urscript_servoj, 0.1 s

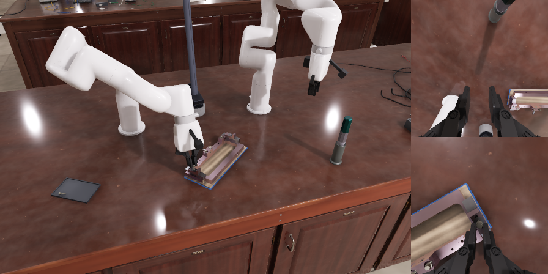R joints 120 -48 -93 141 -86 51 -105, 468 -136 83, 35 4 -94, 19 -98 3, 11. L joints 31 -35 -34 135 -19 75 -132, 390 395 270, 0 0 -100, 65 -76 0, 30. Camera 1365 -339 839, -78 23 -58, 28 96 0
servoj([2.0992, -0.8317, -1.6166, 2.4564, -1.4933, 0.8829, -1.8400]) # right
rq_move(224) # right
servoj([0.5495, -0.6033, -0.5979, 2.3642, -0.3380, 1.3099, -2.3037]) # left
rq_move(168) # left

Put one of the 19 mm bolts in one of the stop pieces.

servoj([2.1041, -0.8322, -1.6243, 2.4563, -1.4999, 0.8802, -1.8356]) # right
rq_move(255) # right
